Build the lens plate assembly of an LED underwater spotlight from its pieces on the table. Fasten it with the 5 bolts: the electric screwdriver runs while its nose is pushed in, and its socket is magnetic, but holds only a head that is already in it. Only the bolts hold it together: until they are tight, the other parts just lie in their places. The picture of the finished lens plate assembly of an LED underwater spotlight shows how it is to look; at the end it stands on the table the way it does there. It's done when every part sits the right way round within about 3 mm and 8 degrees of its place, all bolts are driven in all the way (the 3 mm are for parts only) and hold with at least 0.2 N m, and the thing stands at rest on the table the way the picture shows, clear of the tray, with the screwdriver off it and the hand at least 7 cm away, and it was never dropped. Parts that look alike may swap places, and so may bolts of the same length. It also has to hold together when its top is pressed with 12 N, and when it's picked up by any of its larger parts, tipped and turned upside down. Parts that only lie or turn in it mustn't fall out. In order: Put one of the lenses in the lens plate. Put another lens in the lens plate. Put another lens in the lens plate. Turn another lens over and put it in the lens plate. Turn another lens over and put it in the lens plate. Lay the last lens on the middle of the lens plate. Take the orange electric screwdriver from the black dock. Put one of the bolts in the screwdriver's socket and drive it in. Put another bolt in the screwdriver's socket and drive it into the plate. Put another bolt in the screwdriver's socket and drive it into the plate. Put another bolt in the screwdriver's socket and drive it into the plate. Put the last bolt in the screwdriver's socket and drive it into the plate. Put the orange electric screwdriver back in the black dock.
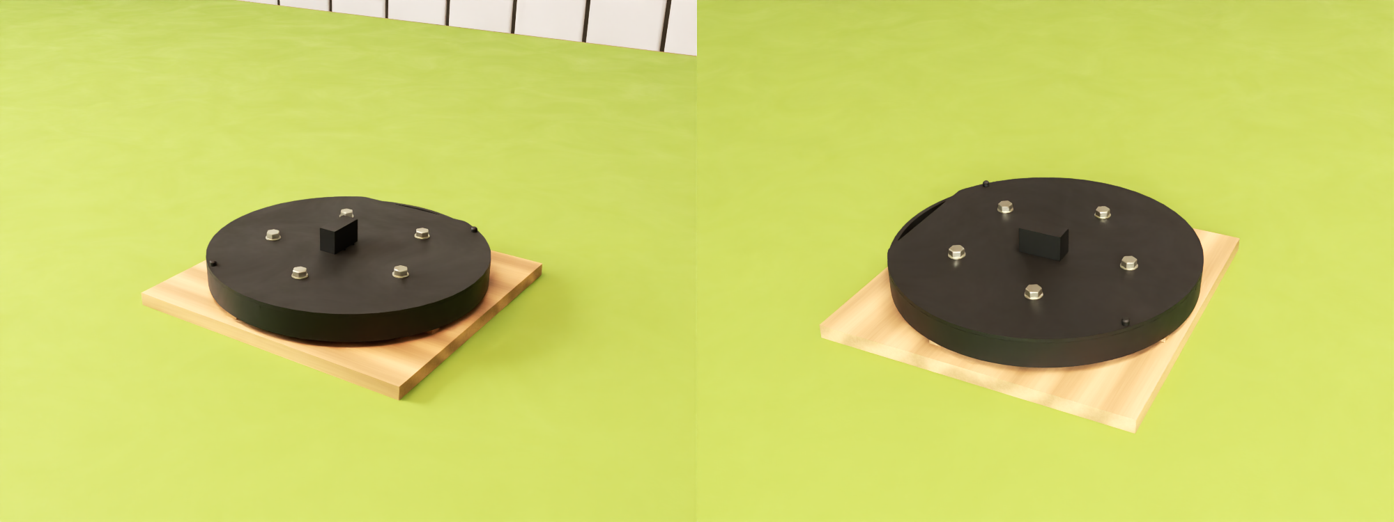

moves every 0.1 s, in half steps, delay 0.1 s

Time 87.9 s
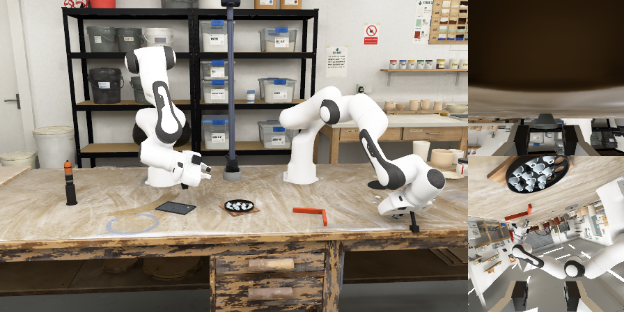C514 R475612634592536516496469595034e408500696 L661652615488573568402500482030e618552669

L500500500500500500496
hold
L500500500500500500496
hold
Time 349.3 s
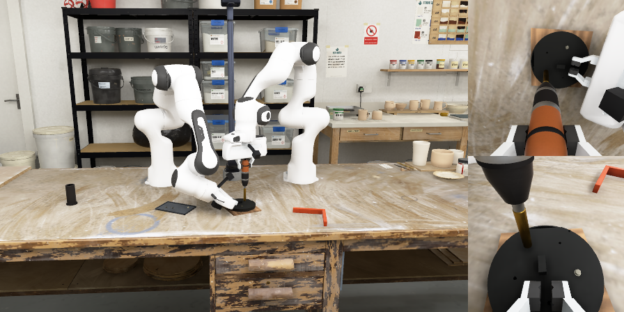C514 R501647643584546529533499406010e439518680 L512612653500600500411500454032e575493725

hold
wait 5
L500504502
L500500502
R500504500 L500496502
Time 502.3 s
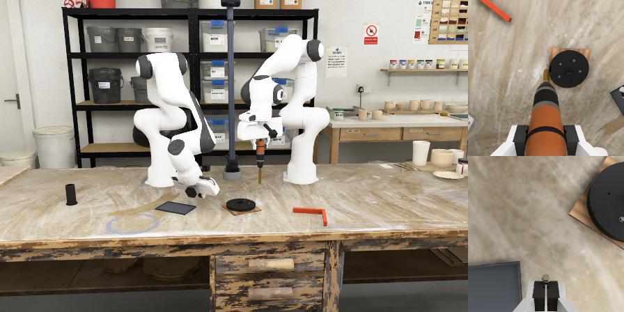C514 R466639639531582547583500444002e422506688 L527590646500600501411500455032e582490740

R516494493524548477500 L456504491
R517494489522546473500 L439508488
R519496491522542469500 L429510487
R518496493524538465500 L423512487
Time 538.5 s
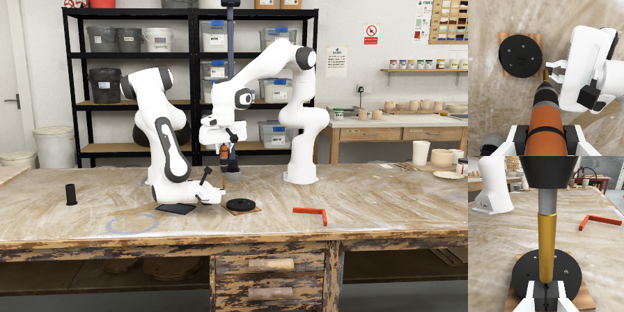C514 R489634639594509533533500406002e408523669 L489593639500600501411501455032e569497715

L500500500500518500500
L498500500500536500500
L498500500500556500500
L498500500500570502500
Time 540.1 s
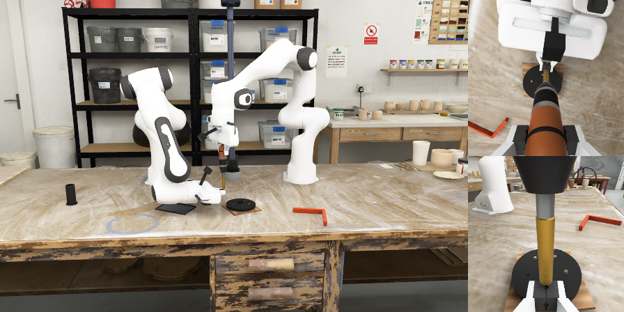C514 R489634639594509533533500406001e408523669 L488593639501600499454501589032e570497714

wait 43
R500500500500500500514
hold
hold
hold
hold
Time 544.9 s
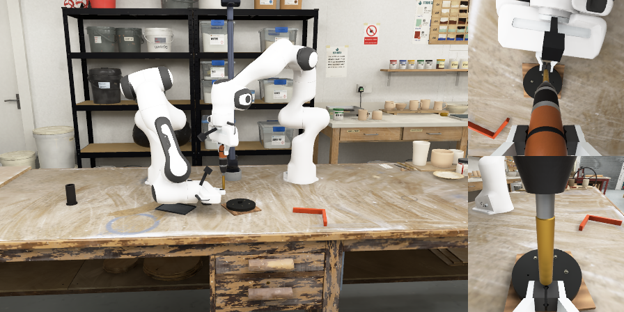C514 R489634639594509533534500406002e408523669 L488593639501600499454501589032e571497714

hold
hold
hold
hold
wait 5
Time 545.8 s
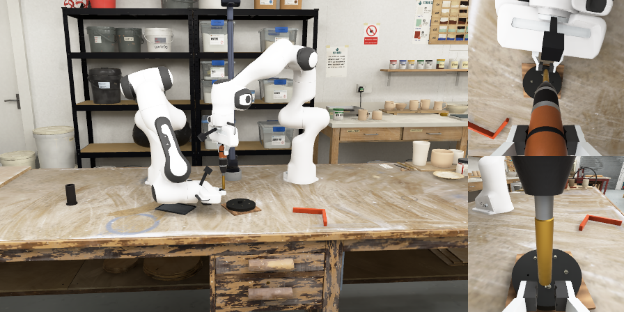C514 R489634639594509533534500406016e408523669 L488593639501600500454501589032e571497714

L502498500
L508496503
L518494507
L529498516
L536506526
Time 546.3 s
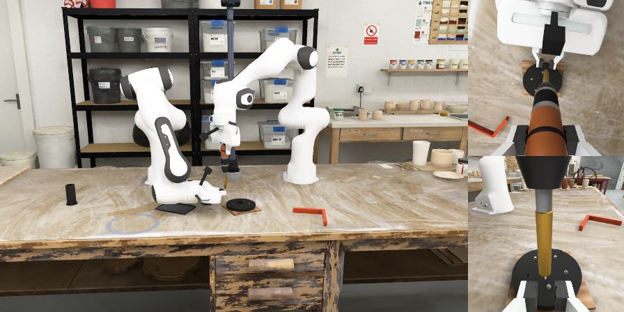C514 R489634639594509533534500406016e408523669 L491593640501600500454501589032e571497716

L538520539
L535532546
L529540546
L522538537
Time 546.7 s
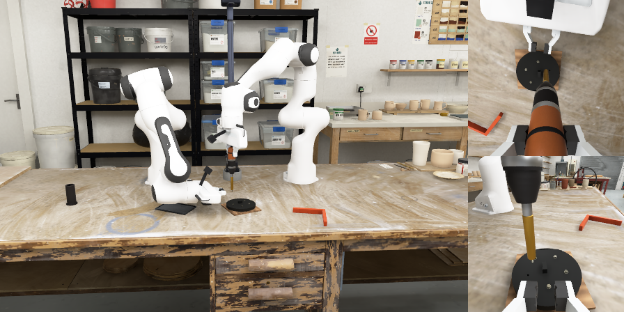C514 R489634639594509533534500406016e408523669 L498598648501600500454501589032e574494723

L513536523502502498500
L505534510
L502526502
L502516500
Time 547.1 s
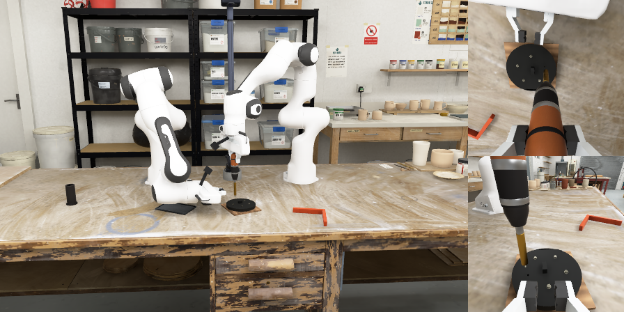C514 R489634639594509533534500406016e408523669 L500606652501600500455500589032e574494724

L500506498
L500506498
L498504498
L500504500
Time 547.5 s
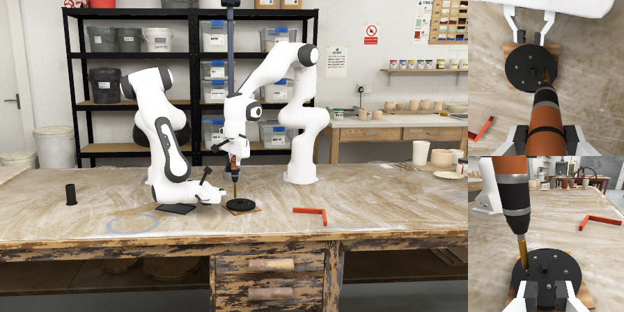C514 R489634639594509533534500406016e408523669 L500608652501600500455500589032e573494722

L500502500
hold
hold
hold
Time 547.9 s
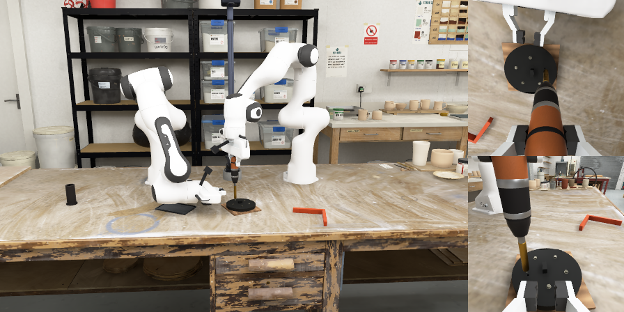C514 R489634639594509533534500406016e408523669 L500609652501600500455500589032e573494721

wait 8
L500498498
L500500496
hold
L500500498
hold
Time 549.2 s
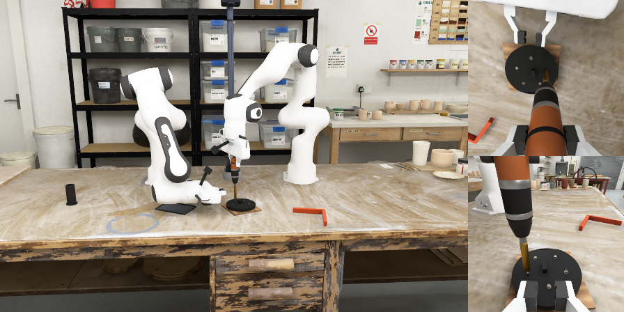C514 R489634639594509533534500406016e408523669 L500609652501600500455500589032e573495721

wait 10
L500500500
hold
L500502498
L498502498
hold
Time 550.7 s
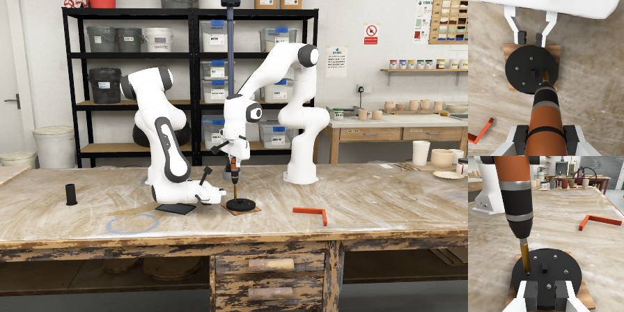C514 R489634639594509533534500406016e408523669 L500609651501600500455500589032e573495720

L498502500
hold
hold
hold
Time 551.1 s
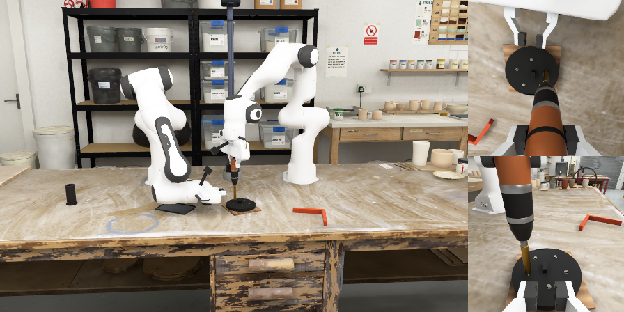C514 R489634639594509533534500406016e408523669 L500610651501600500455500589032e573495720

L500502500
hold
hold
L500500500498500502500
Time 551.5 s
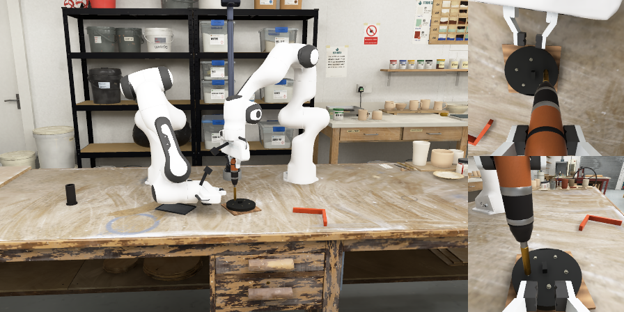C514 R489634639594509533534500406016e408523669 L500610651501600501455500589032e573495719

L500502500
hold
hold
hold
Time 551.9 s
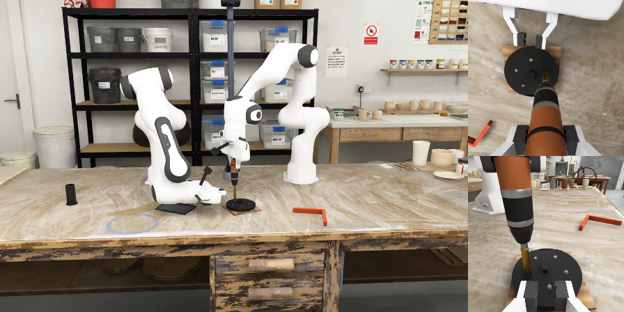C514 R489634639594509533534500406016e408523669 L500611651501600500455500589032e573495719

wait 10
R502502500498500502494 L500500500
R504508500497500508500 L500502500
R510514503495500518500 L500504500
R514522505490500527500 L500506500
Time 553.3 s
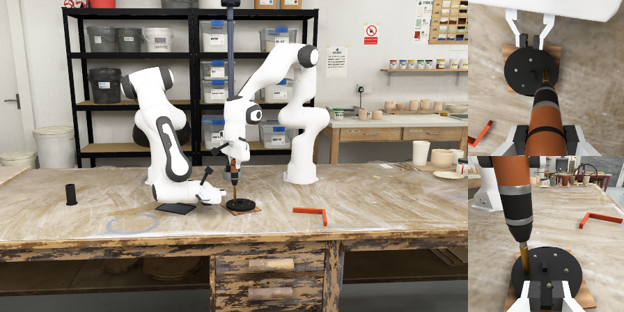C514 R489635639593513533533500406010e409523669 L500611651501600500455500589032e573495719

R518526507488500533500 L500508500
R518530507488500537500 L500508500
R516528505488500533500 L500510500
R516522505488500525500
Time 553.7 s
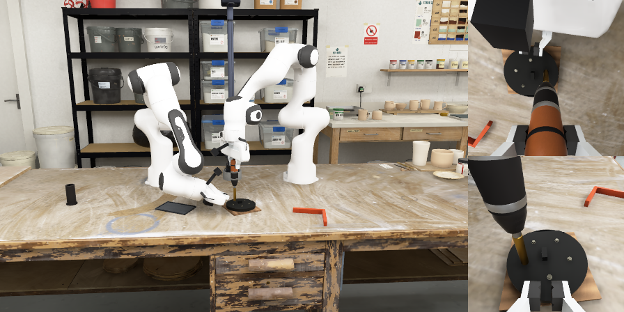C514 R493640640588536531534500406010e416518673 L500612651501600500455500589032e572495719

R514520507493502518500 L500510500
R516516507 L502510500
R512514507 L502512500
R510512505
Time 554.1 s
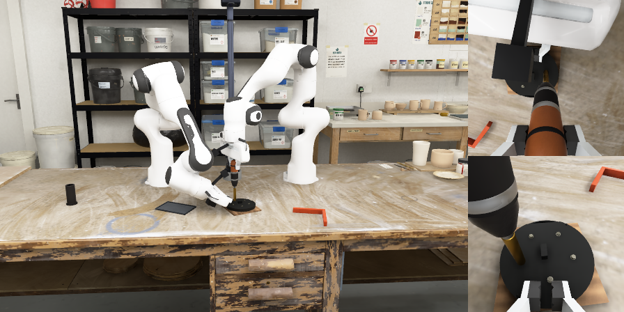C514 R496644641584546529533500406010e420517675 L500612651501600500455500589032e572496718

R506510502 L500512502
R504508500
R500506500
R500506500
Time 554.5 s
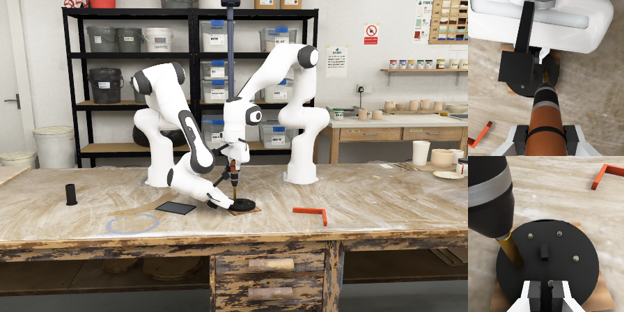C514 R497646642584546529533500406010e421519673 L500612651501600500455500589032e572496718

hold
R500504498 L502510500
hold
R500504500
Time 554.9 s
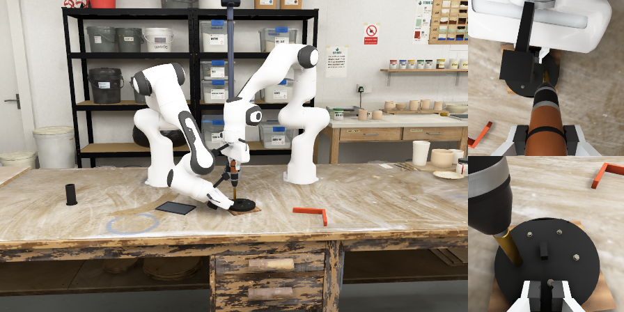C514 R497647642584546529533500406010e421520673 L500612651501600500455500589032e572496718

R500504500
hold
hold
hold
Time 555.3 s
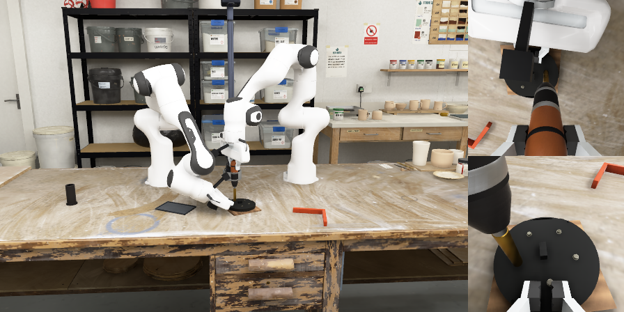C514 R497647642584546529533500406010e421520673 L500612651501600500455500589032e572496718

hold
hold
hold
hold
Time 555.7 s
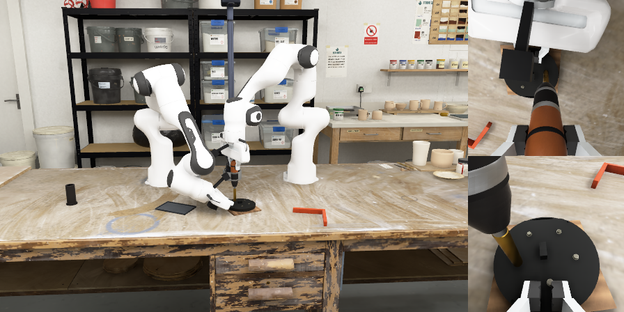C514 R497647642584546529533500406010e421520673 L500612651501600500455500589032e572496718

hold
hold
hold
hold
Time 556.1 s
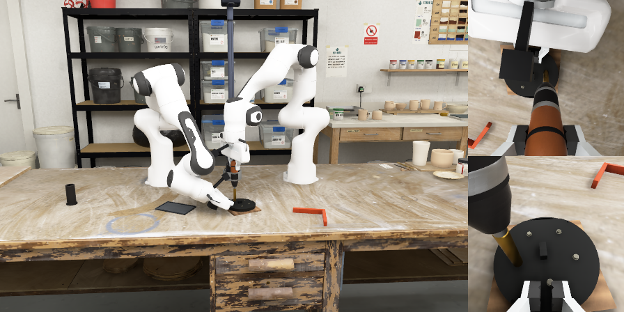C514 R497647642584546529533500406010e421520673 L500613651501600500455500589032e572496718

hold
hold
hold
hold
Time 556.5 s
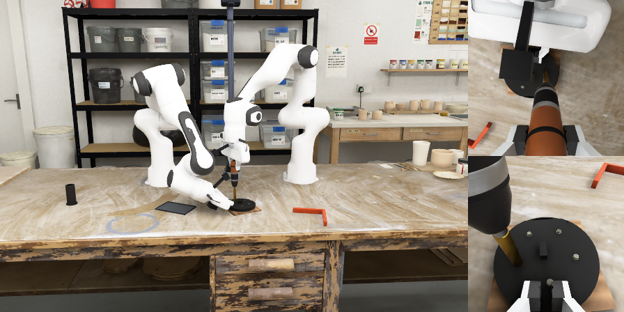C514 R497647642584546529533500406010e421520673 L500613651501600500455500589032e572496718

hold
hold
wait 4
L500506500
L500502500
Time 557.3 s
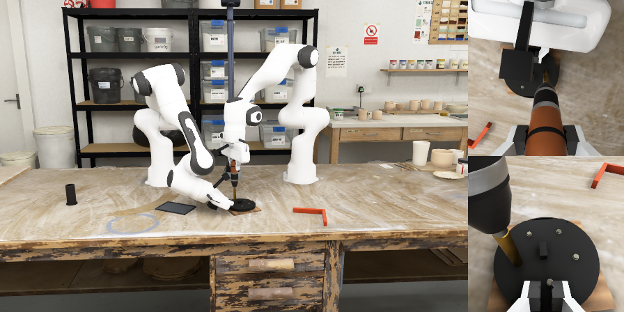C514 R497647642584546529533500406010e421520673 L500613651501600500455500589032e572496718

L500498500
L500494500
L500488500
L500482500
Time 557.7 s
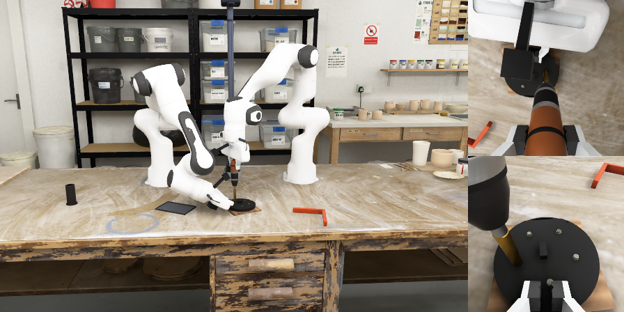C514 R497647642584546529533500406010e421520673 L500612651501600500455500589032e572495718

L500474500
L502472500
L502478500
L500488500
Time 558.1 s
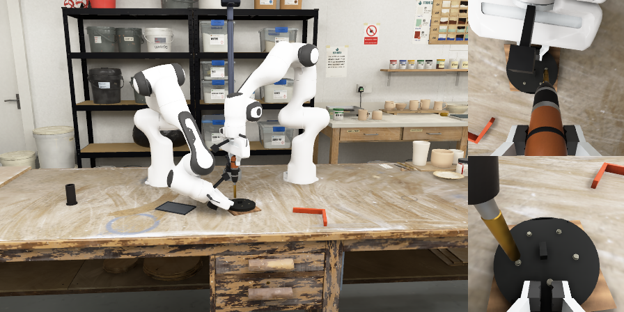C514 R497647642584546529533500406010e421520673 L500607651500600499455501589032e573494722

hold
hold
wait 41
R498502500 L500494500
R494494500 L500486498
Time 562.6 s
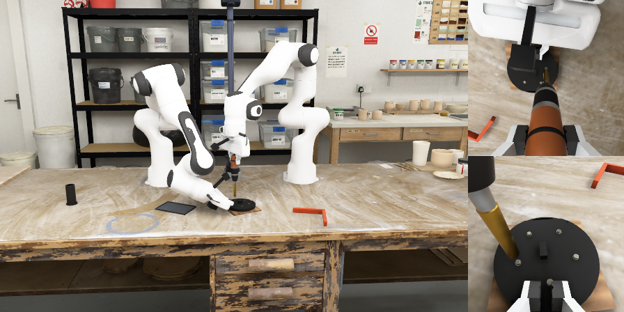C514 R497647642584546529533500406010e421520673 L500606651501600500455501589032e573494722

R488480497 L498472498
R481460491 L498458500
R469448488500498500530 L498454500
R457446487 L500464500
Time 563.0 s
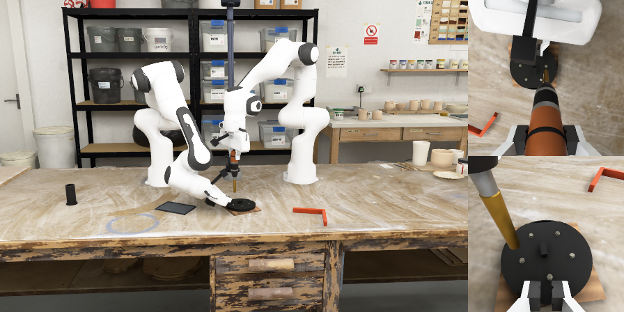C514 R494642641584546529533500405010e420517675 L500600651500600499455501589032e574493725

R451448485500500500500 L500478500
R445452480
R445456480
R447460481
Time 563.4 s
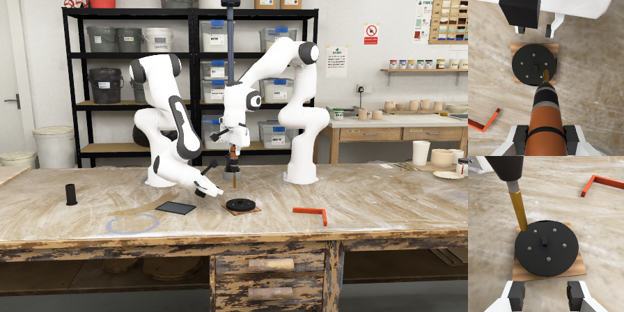C514 R483631637584547529533500405040e416509683 L500596651501600500455501589032e575492728

R459466485
R469478488
R482488493
hold
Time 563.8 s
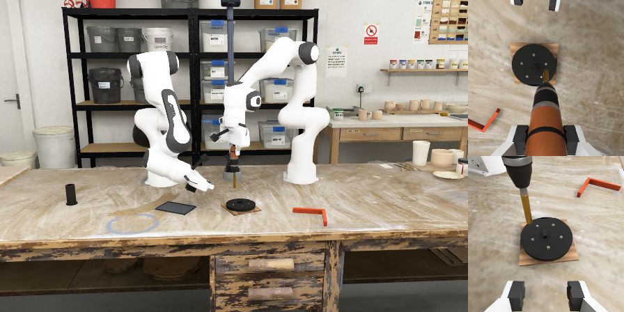C514 R475625634584547529533500406040e413505688 L500597651501600500455501589032e575492728

hold
hold
R500500500
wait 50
Re478502495
Re462506492
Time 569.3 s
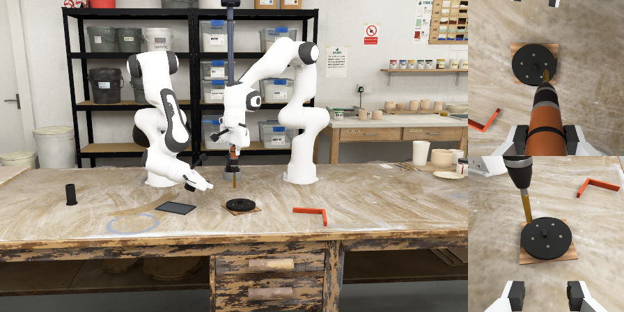C514 R475625634584547529533500406040e412505688 L500597651501600500455501589032e575492728

Re454508491
Re456508491
R500500500500500500500e452512491
R500500500e450514491
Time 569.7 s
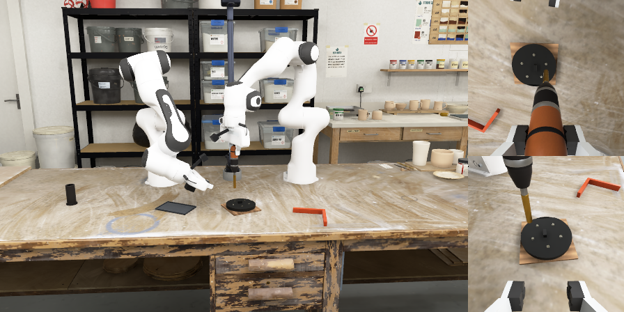C514 R475625634584547529533500406040e404506686 L500597651501600500455501589032e575492728

Re446518491
Re443520490
Re441524490
Re438528492
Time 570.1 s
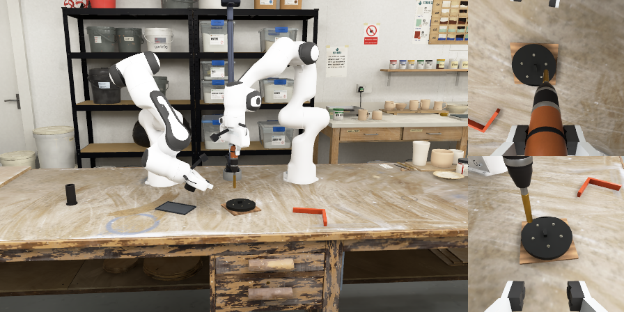C514 R475625634583547529533500406040e393510684 L500597651501600500455501589032e575492728

R500500500500500500515e436532492
R498498500500492502500e458524493
R496498500498480504500
R494496500496466506500
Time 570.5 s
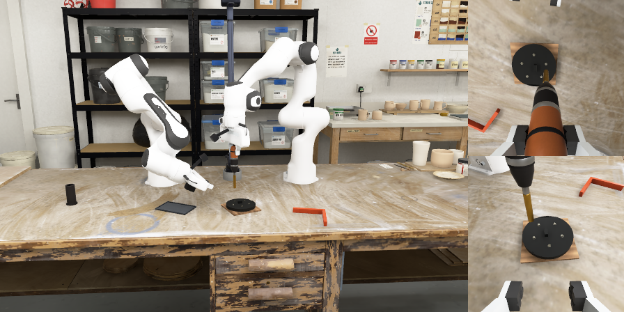C514 R475625634582548532537500407051e382515683 L500597651501600500455501589032e575492728

R490494499493454510500 L500498500
R486492499491446513500
R486492501489444513500
R484492501489444513500
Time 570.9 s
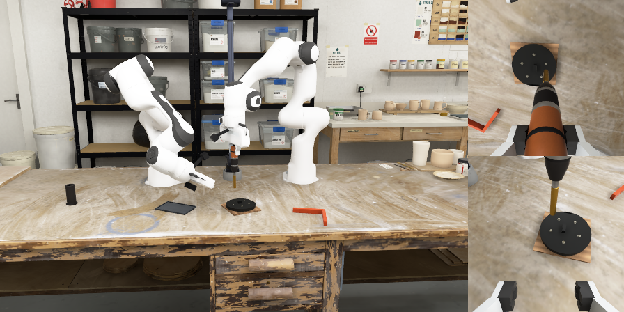C514 R472623634563556554565499424055e387515680 L500597651501600500455501589032e575492728

R484492499487446513500
R486490497485446511500
R488490497483446509500
R488490497479446509500e528496496
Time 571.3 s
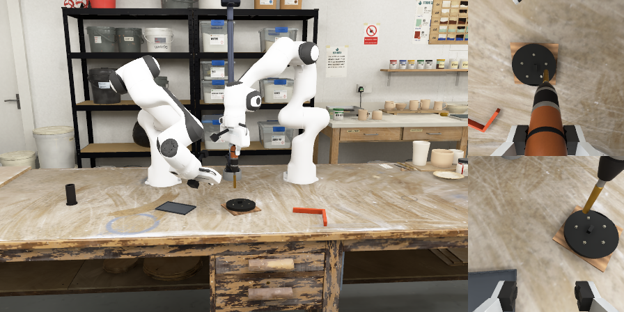C514 R469622634534566567589499455055e394515678 L500597651501600500455501589032e575492728

R486490497478446507500
R486490495478446505500
R486490495476446504500
R488490495474448502500
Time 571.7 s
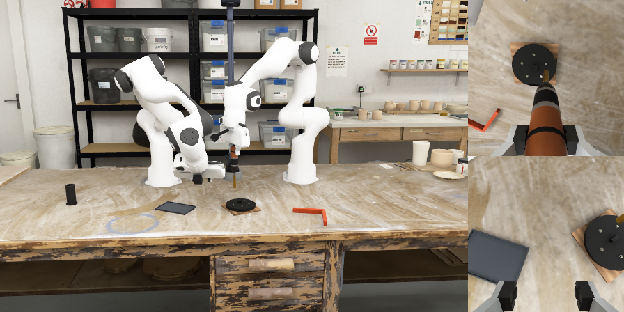C514 R466620633506577564600499492055e400514678 L500597651501600500455501589032e575492728

R488490497474448498500
R488490495472450496500e500474530
R488488495472450494500e480480529
R488488493473452490500
